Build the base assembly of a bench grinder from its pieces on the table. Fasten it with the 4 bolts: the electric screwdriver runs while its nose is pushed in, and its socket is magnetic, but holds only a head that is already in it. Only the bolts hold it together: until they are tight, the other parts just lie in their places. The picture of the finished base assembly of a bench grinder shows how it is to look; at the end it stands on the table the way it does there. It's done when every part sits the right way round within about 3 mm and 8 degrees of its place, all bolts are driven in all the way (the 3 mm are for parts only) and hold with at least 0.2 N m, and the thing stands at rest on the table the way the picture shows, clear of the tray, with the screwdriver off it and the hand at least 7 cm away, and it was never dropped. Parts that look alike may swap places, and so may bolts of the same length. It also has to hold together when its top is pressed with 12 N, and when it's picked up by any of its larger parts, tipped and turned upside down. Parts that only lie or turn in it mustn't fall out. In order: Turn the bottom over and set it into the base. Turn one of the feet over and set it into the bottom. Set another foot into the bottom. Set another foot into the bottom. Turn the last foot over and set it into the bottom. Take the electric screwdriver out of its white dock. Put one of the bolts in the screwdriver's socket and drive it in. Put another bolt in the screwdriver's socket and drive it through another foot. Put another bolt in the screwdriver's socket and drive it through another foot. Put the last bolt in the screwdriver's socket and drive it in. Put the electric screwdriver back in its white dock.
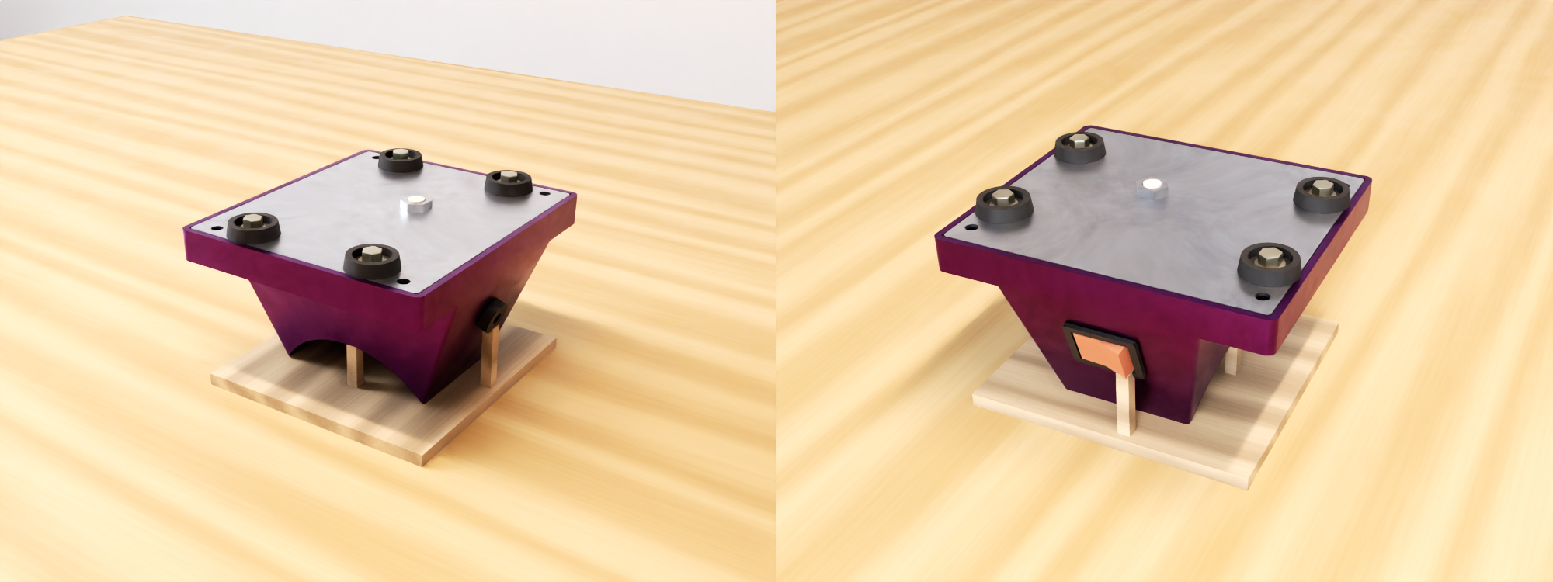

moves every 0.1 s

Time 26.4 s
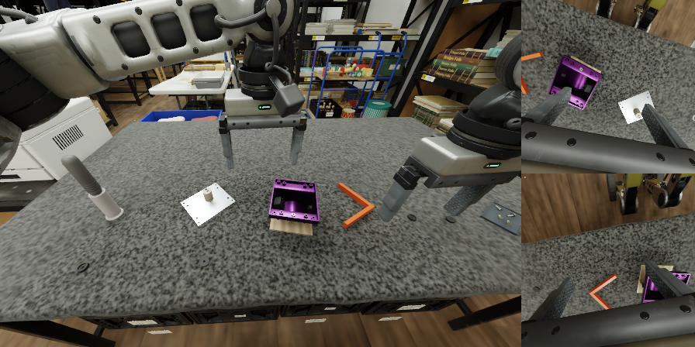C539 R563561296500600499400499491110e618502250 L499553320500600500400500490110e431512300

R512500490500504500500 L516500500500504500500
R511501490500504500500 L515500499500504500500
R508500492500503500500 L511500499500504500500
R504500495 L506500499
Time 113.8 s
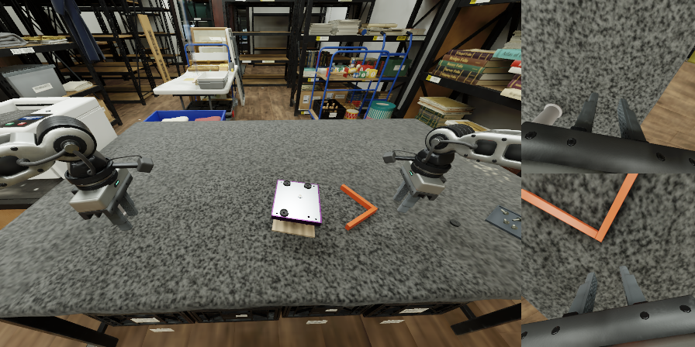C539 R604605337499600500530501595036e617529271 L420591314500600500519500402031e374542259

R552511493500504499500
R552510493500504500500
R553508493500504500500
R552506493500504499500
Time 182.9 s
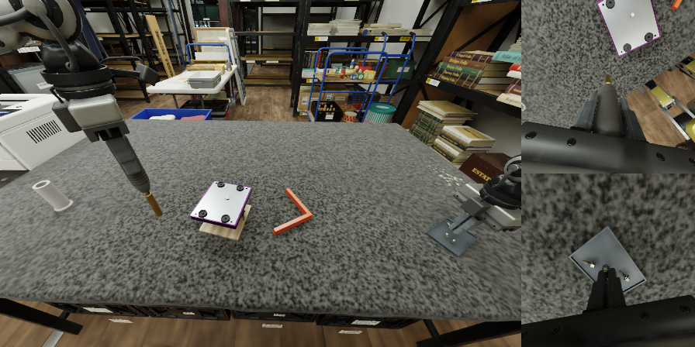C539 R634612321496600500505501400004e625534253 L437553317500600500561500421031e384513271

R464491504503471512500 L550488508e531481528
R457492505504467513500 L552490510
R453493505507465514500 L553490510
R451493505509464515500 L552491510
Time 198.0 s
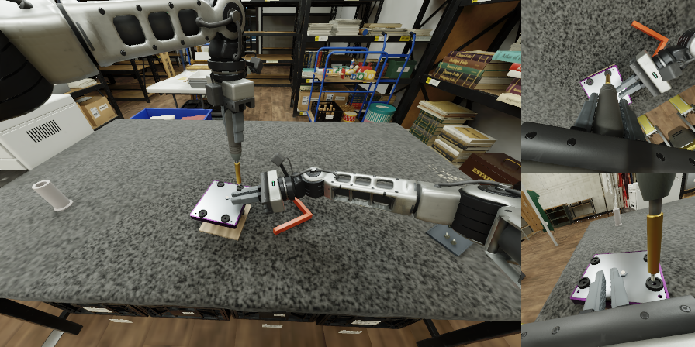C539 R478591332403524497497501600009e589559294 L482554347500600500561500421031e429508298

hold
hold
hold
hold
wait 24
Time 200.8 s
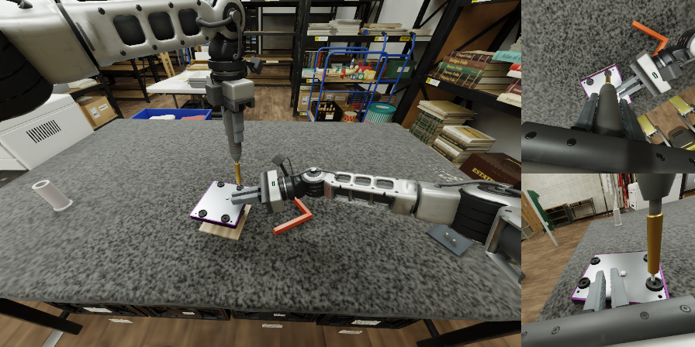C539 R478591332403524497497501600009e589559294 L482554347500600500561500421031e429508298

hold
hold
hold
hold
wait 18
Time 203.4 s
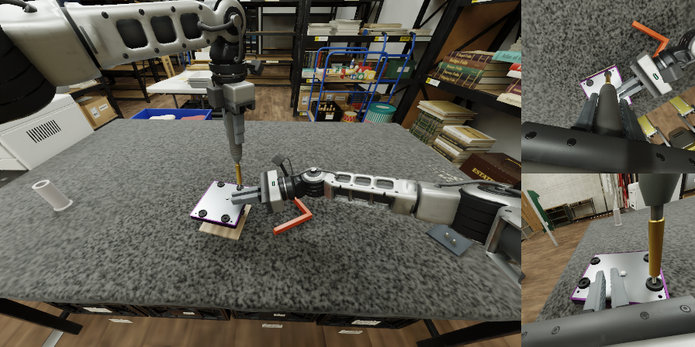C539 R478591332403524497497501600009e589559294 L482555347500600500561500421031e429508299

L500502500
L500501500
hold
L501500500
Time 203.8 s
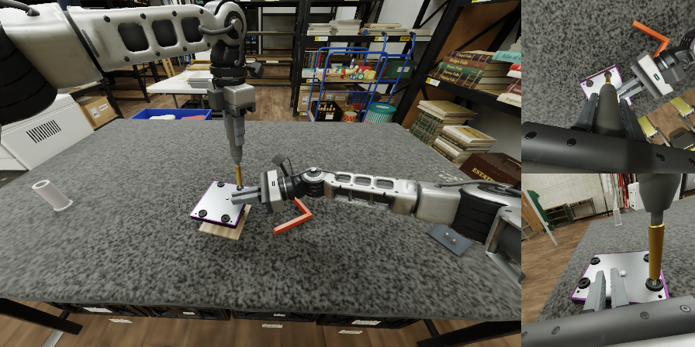C539 R478591332403524497497501600009e589559294 L482556347500600500561500421031e429509299

hold
hold
L500500500
L500502500
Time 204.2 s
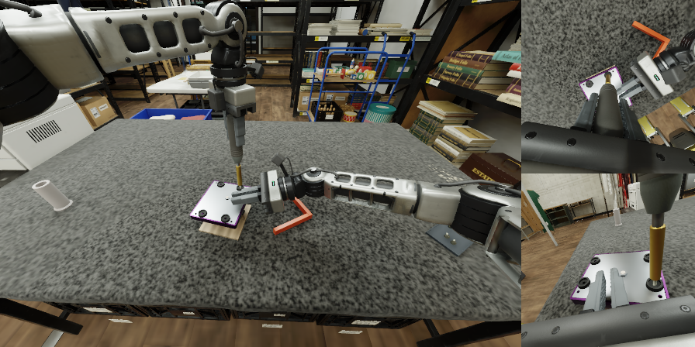C539 R478591332403524497497501600009e589559294 L482556347500600500561500421031e430509299

L500503500
L500502500
hold
L500500500
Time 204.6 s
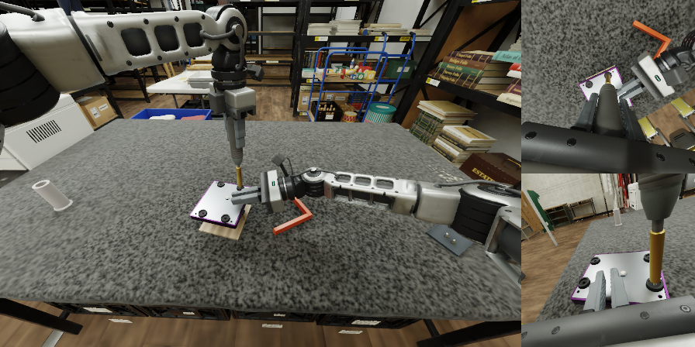C539 R478591332403524497497501600009e589559294 L482558347500600500561500421031e429510299

hold
hold
hold
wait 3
L500500500
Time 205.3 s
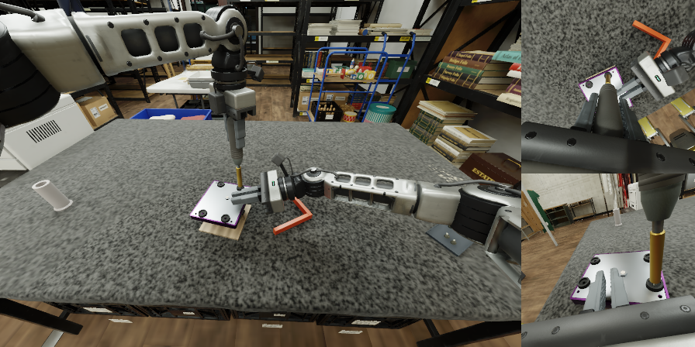C539 R478591332403524497497501600009e589559294 L482558347500600500561500421031e429510299

L500501500
L500502499
L500503499
L500504499
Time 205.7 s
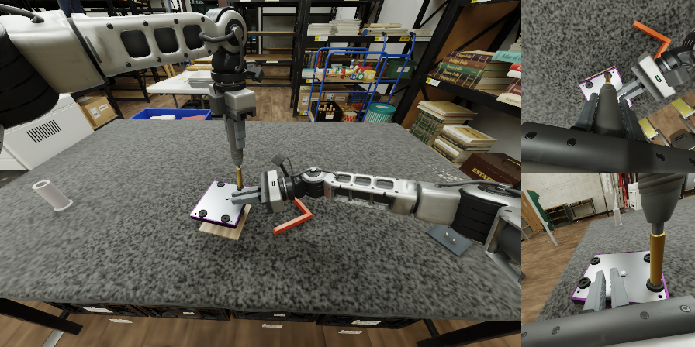C539 R478591332403524497497501600009e589559294 L482558347500600501561501421031e429510299

L500505500
L500506500
L500506500
L500506500
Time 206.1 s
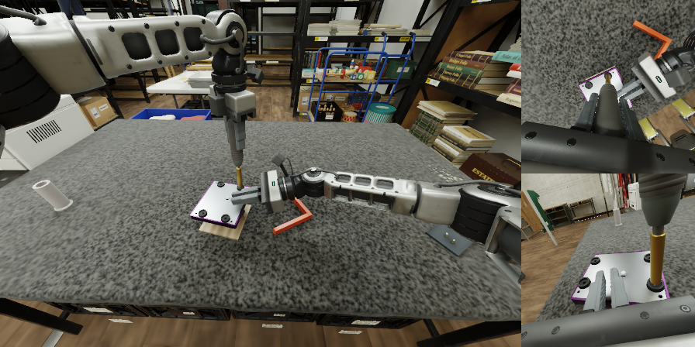C539 R478591332403524497497501600009e589559294 L482559348500600501561501421031e429510299

hold
L500506500
hold
L500506500
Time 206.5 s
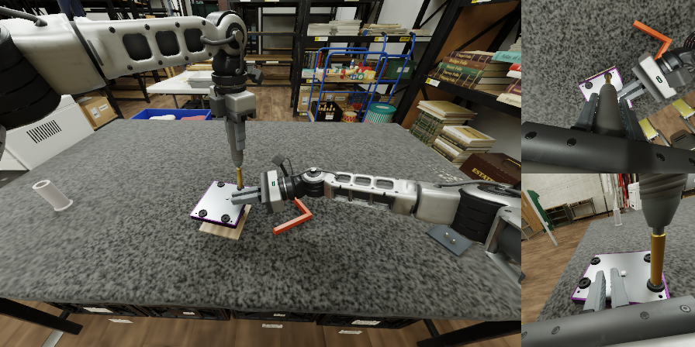C539 R478591332403524497497501600009e589559294 L482559348500600501561501421031e429511299

L500507500
hold
hold
hold
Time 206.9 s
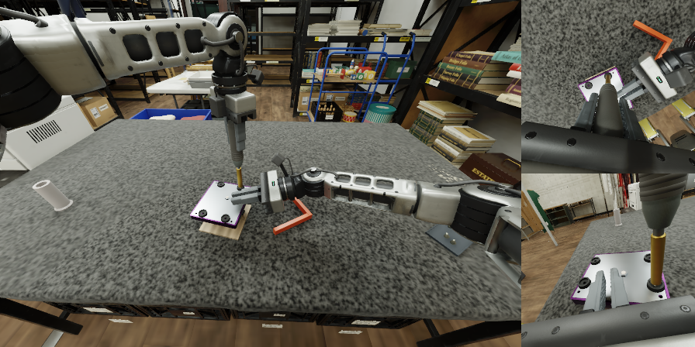C539 R478591332403524497497501600009e589559294 L482560348500600501561501421031e429511300

hold
L500506500
L500506500
L500507500
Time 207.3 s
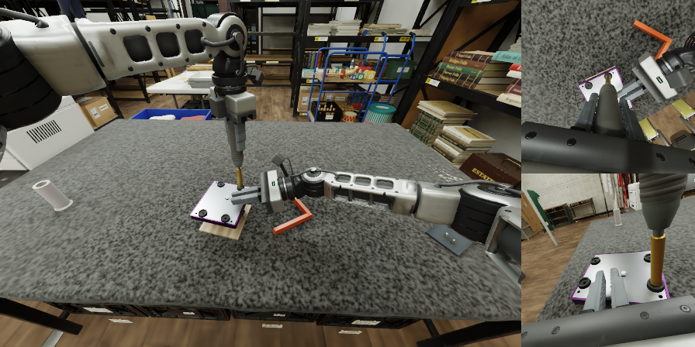C539 R478591332403524497497501600009e589559294 L482560348500600501561501421031e429511300

hold
L500507500
hold
L500507500
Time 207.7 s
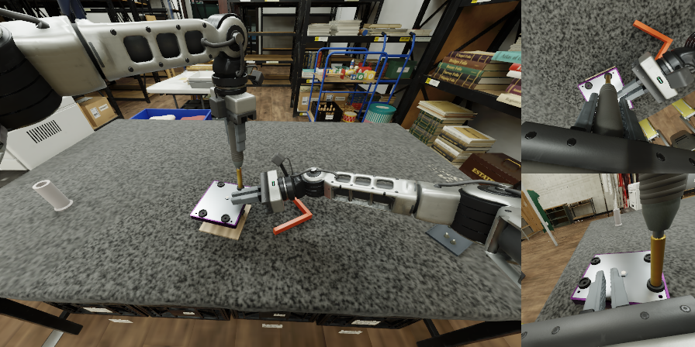C539 R478591332403524497497501600009e589559294 L482560348500600501561501421031e429511300

L500508500
hold
L500508500
hold
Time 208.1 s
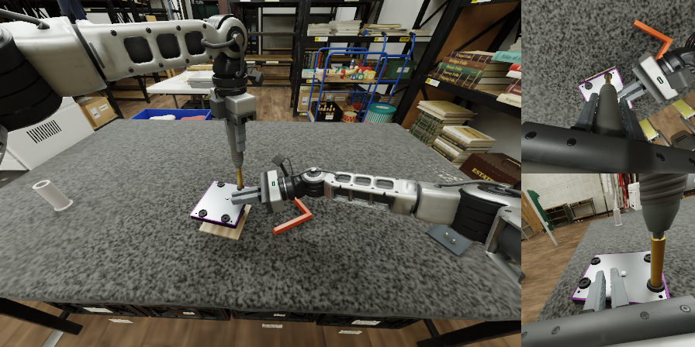C539 R478591332403524497497501600009e589559294 L482560348500600501561501421031e429511300

L500509500
hold
hold
L500509500
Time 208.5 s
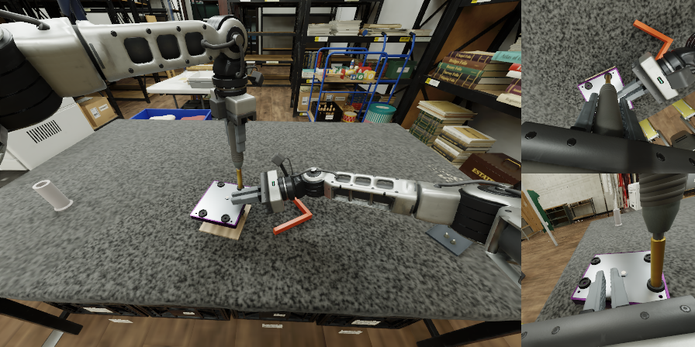C539 R478591332403524497497501600009e589559294 L482560348500600501561501421031e429511300

hold
L500509500
L500509500
hold
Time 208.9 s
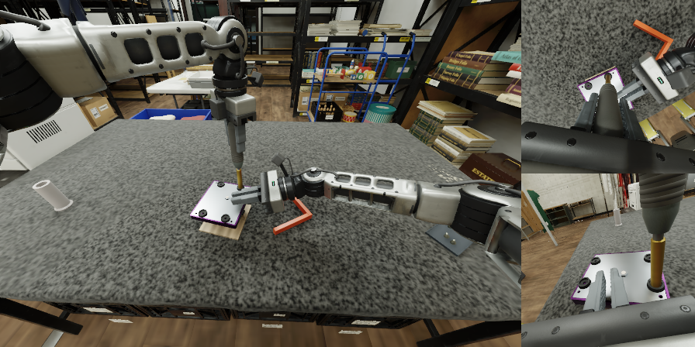C539 R478591332403524497497501600009e589559294 L482561348500600501561501421031e429511300

L500509500
hold
hold
hold
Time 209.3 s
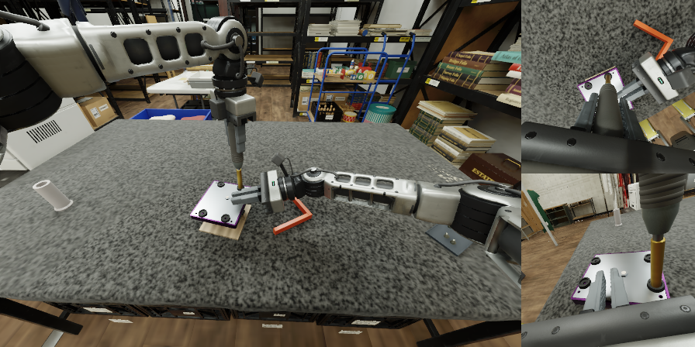C539 R478591332403524497497501600009e589559294 L482561348500600501561501421031e429511300

hold
hold
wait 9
L500508500
L500504500
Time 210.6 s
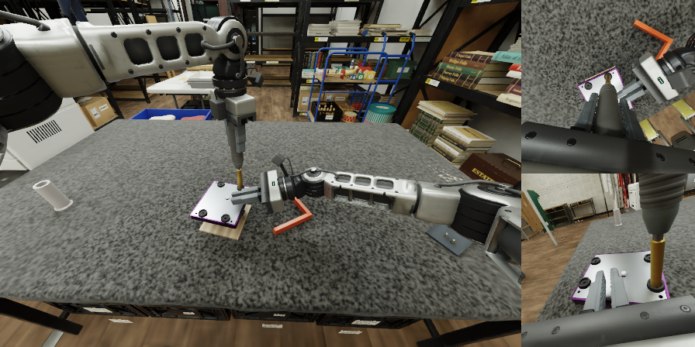C539 R478591332403524497497501600009e589559294 L482561348500600501561501421031e429511300

L500500500
L500498499
hold
L500505499
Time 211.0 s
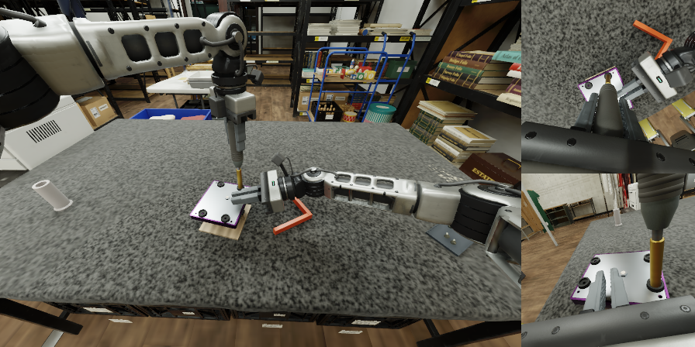C539 R478591332403524497497501600009e589559294 L482560347500600501561501421031e428511299

L500509500
L500510500
L500509500
hold
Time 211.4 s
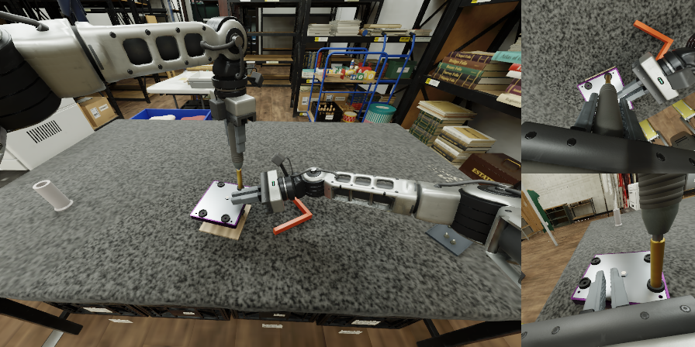C539 R478591332403524497497500600009e589559294 L482561348500600501561501421031e428511300

hold
hold
hold
hold
hold
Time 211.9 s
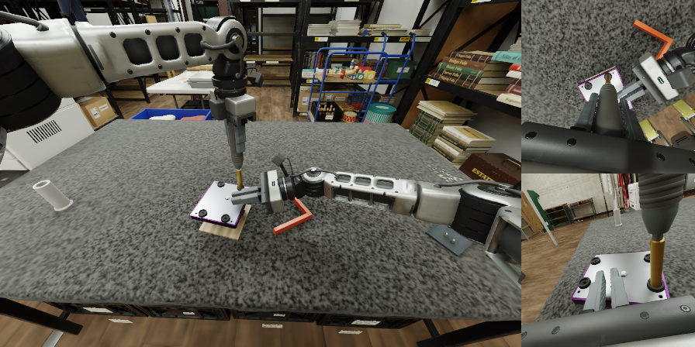C539 R478591332403524497497501600009e589559294 L482561348500600501561501421031e428511300

hold
hold
hold
hold
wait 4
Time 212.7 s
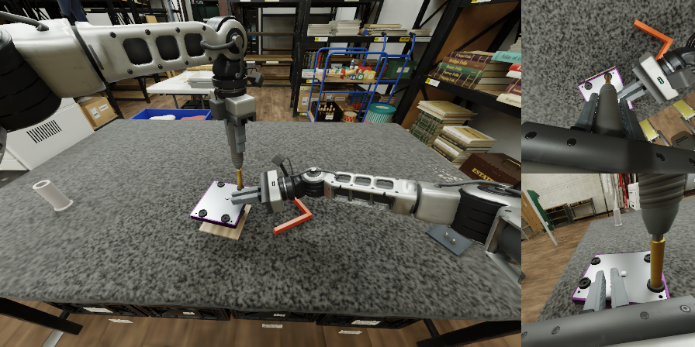C539 R478591332403524497497501600009e589559294 L482561348500600501561501421031e428511300

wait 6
R500502501
R500504501
R499507500
R499508500
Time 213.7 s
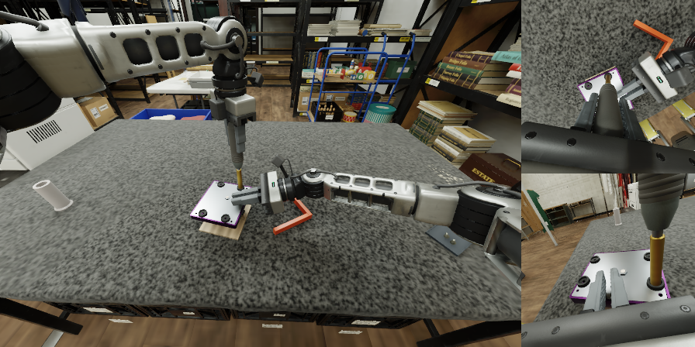C539 R478592332403524497497501600009e589560294 L482561348500600501561501421031e428511300

R499508500 L500508500
R499507501 L500506500
R499505501 L500501500
R499504501 L500494500
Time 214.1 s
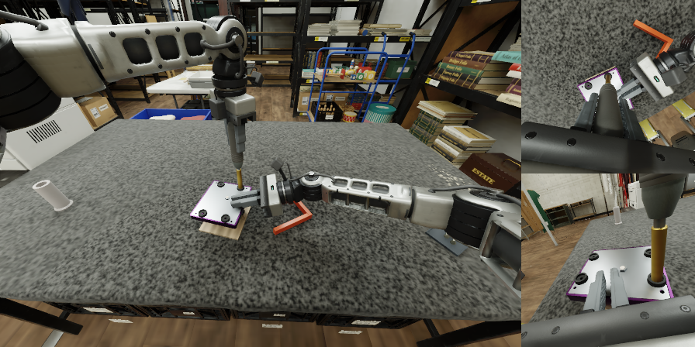C539 R478594332403524497497500600009e588562294 L482560347500600501561501421031e428511300

L500490500
L500486499
L500484499
R502504500 L500489501
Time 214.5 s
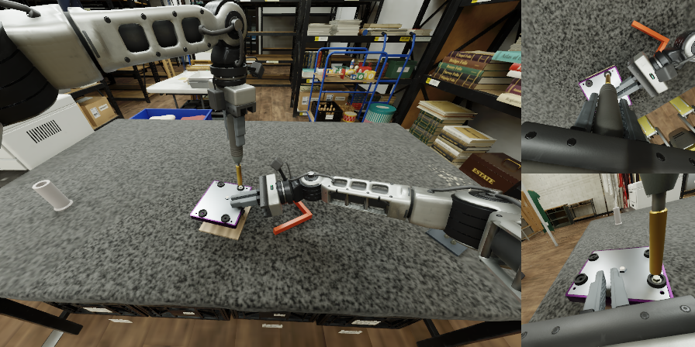C539 R477594332403524497497500600009e588562293 L482555347500600500561500421031e429509299

R503501500
R505497500 L500498501
R506490500
R509485500501500499500
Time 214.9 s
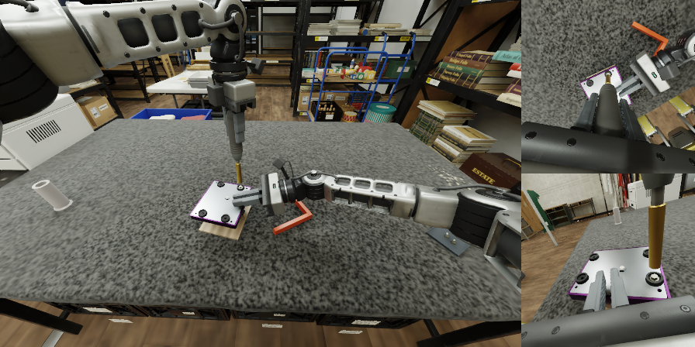C539 R479592332403524497497501600009e589560293 L482554347500600500561500421031e430508299

R516486500502500498500
R524491500503499496500e518480495
R534498498505498492500
R542503497506498489500
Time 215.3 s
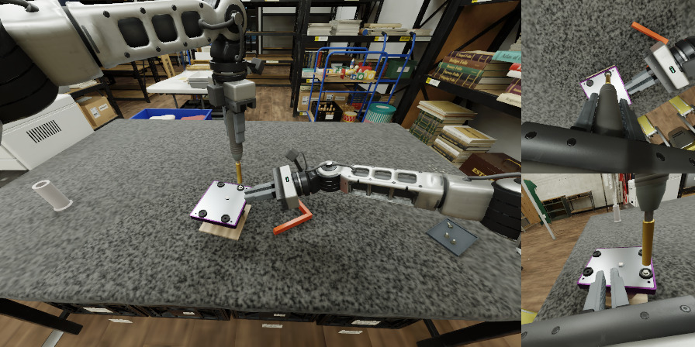C539 R490588331405531497496496600009e597552291 L482554347500600500561500421031e430508299

R548507496507497488500
R551509497507496487500
R553510496507496486500
R553510495508496486500
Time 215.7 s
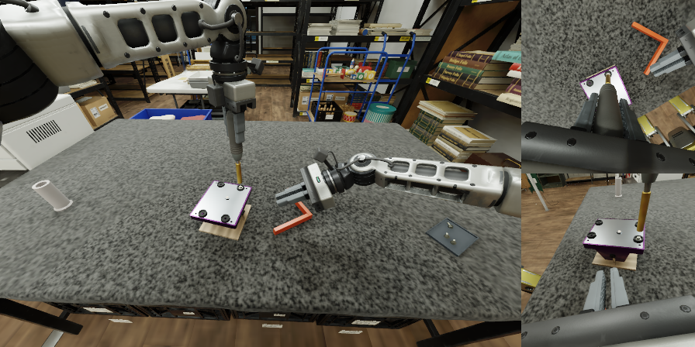C539 R512592330413549497489487599009e608544282 L482554347500600500561500421031e430509299

R554511496508495486500e519484479
R555511497507495486500
R555511498506494486500
R555511499506494486500
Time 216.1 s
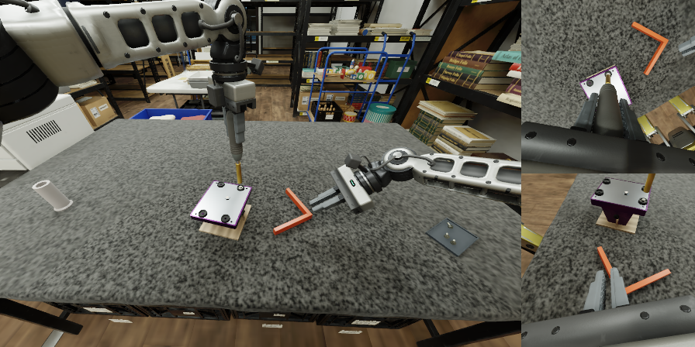C539 R535596328425566498479479595009e616538273 L482554347500600500561500421031e430509299

R555510499506494486500
R555510497506494486500
R555509497506493486500e508493484
R555508498505493486500
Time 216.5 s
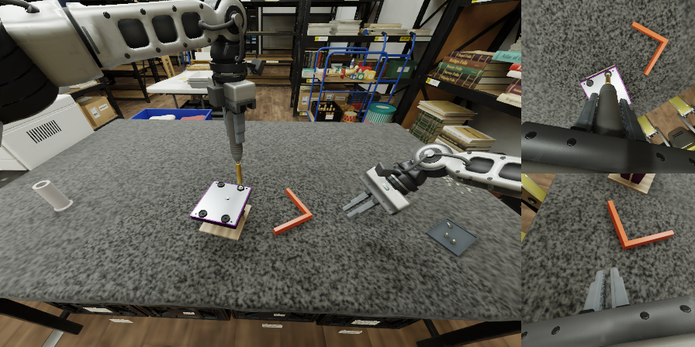C539 R560601327440580498465476591009e621537265 L482555347500600500561500421031e430509299

R555508498504493486500
R555509497504493486500
R555508496504493486500
R556508496504492486500
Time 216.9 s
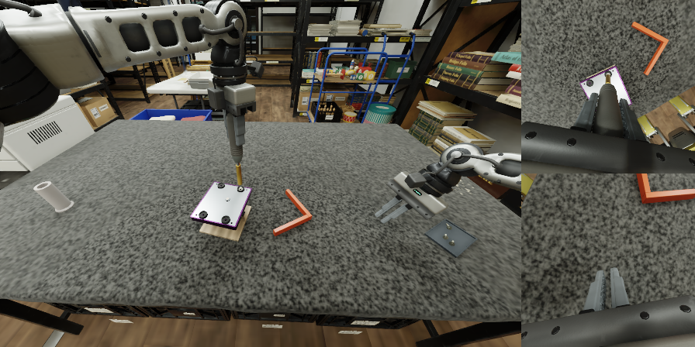C539 R584605326458591498451479585009e623536259 L482556347500600500561500421031e430509299

R557508497504492486500
R557509497503492486500
R556508496502492486500
R555508497502492486500
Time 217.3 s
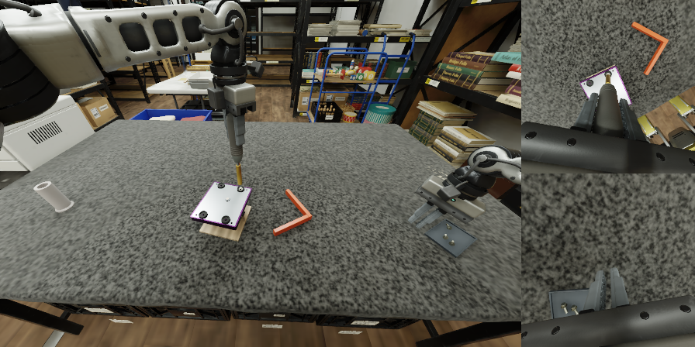C539 R609609324478598499437487577009e624536255 L482556347500600500561500421031e430509299

R553507497502492487500
R549506497501493488500
R538504498501495490500
R526503500501496492500
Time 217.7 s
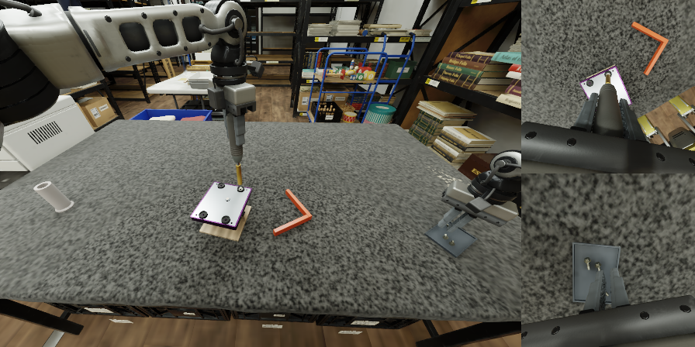C539 R629612323495600499428497570009e625537254 L482556347500600500561500421031e430509299

R514501500
R505501500500499498500
hold
R500500500
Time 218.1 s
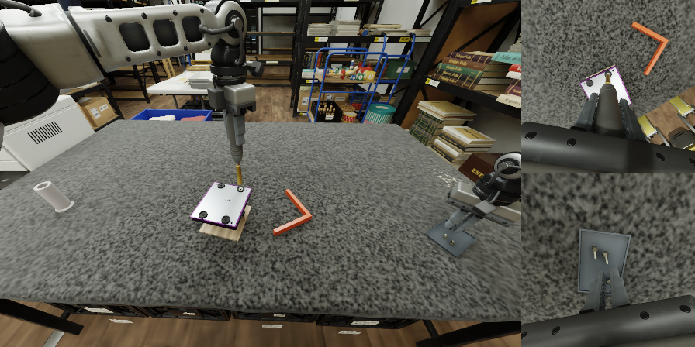C539 R633612323500600500427500568009e625537254 L482556347500600500561500421031e430509299

hold
hold
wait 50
R499501499500497500500
R497504498500492500500
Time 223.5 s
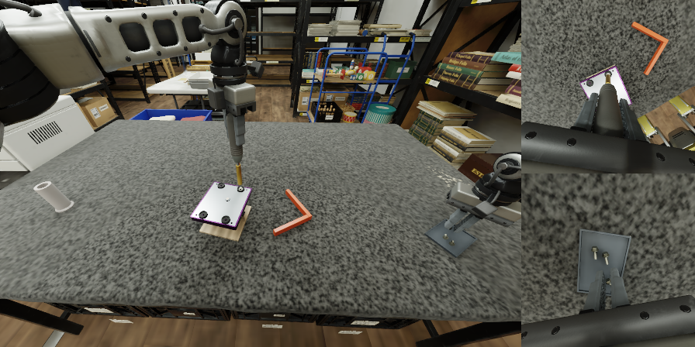C539 R633612323500600500426500567009e625537254 L482556347500600500561500421031e430509299

R495507497500488500500
R494510496500486500500
R495510496500489500500
R498509498500495500500
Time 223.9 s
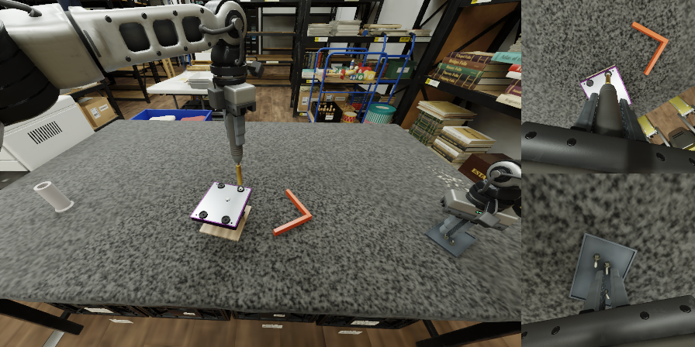C539 R631616321500600500414500552009e625537254 L482556347500600500561500421031e430509299

R500507500
R500504500
hold
R500500500
